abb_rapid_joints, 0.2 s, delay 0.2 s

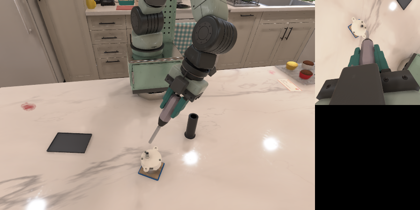R joints -19 33 -12 102 -18 53 70, 466 -32 258, -6 -37 -93, -76 -58 28, 32. Camera 847 -150 596, -76 16 -63, 19 98 2
MoveAbsJ [-18.7,33.2,-12.4,102.2,-17.7,53.0,69.9], vmax, fine, tool0;
g_MoveTo 31.8;

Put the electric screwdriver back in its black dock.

MoveAbsJ [-20.3,20.8,-7.2,113.1,-9.0,49.7,69.8], vmax, fine, tool0;
g_MoveTo 15.5;
